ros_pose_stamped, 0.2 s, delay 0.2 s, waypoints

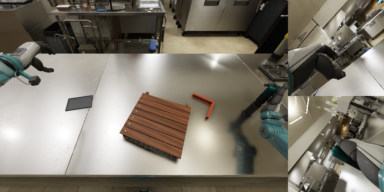R 584 -572 187, 83 40 39, 42 -91 2, 0, tips 64 95 80, 23 81 105, 5 84 111. L 589 378 317, 64 0 -77, -77 0 -64, 56, tips 15 -11 124, 21 -82 125, 5 -82 126. Base. Head 0 48. Camera 151 0 590, 67 0 -74, 0 -100 0
right_pose: {position: {x: 0.5841, y: -0.5720, z: 0.1868}, orientation: {x: -0.538, y: -0.129, z: -0.814, w: 0.175}}
right_gripper: {position: 0.0000}
right_thumb: {thumb_x: 0.0641, thumb_y: 0.0955, thumb_z: 0.0799}
right_index: {index_x: 0.0229, index_y: 0.0808, index_z: 0.1050}
right_middle: {middle_x: 0.0049, middle_y: 0.0840, middle_z: 0.1109}
left_pose: {position: {x: 0.5891, y: 0.3782, z: 0.3170}, orientation: {x: -0.664, y: 0.665, z: -0.242, w: 0.239}}
left_gripper: {position: 0.0563}
left_thumb: {thumb_x: 0.0153, thumb_y: -0.0110, thumb_z: 0.1244}
left_index: {index_x: 0.0212, index_y: -0.0824, index_z: 0.1254}
left_middle: {middle_x: 0.0046, middle_y: -0.0822, middle_z: 0.1256}
base: {forward: 0.0000, left: 0.0000, turn_left: 0.000}
head: {pan: -0.001, tilt: 0.839}

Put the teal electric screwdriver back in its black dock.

right_pose: {position: {x: 0.5331, y: -0.5949, z: 0.1982}, orientation: {x: -0.538, y: -0.134, z: -0.813, w: 0.180}}
right_thumb: {thumb_x: 0.0646, thumb_y: 0.0960, thumb_z: 0.0795}
right_index: {index_x: 0.0228, index_y: 0.0806, index_z: 0.1049}
right_middle: {middle_x: 0.0047, middle_y: 0.0843, middle_z: 0.1107}
left_pose: {position: {x: 0.5882, y: 0.3777, z: 0.3172}, orientation: {x: -0.663, y: 0.667, z: -0.245, w: 0.237}}
left_gripper: {position: 0.0568}
left_thumb: {thumb_x: 0.0152, thumb_y: -0.0111, thumb_z: 0.1244}
left_index: {index_x: 0.0212, index_y: -0.0833, index_z: 0.1254}
left_middle: {middle_x: 0.0047, middle_y: -0.0830, middle_z: 0.1255}
base: {forward: 0.0000, left: 0.0001, turn_left: 0.000}
